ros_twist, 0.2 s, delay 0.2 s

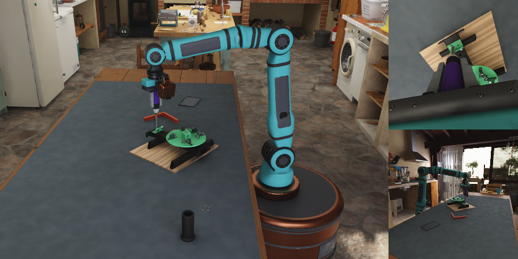R 656 162 200, 0 0 -100, -77 -64 0, 29. Base. Camera 379 1782 846, 6 -90 -43, -100 -7 1

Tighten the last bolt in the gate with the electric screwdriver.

twist: {linear: {x: 0.002, y: 0.003, z: -0.007}, angular: {x: 0.00, y: 0.00, z: 0.00}}
gripper: {position: 0.000}
cmd_vel: {linear: {x: 0.000, y: 0.000}, angular: {z: 0.00}}
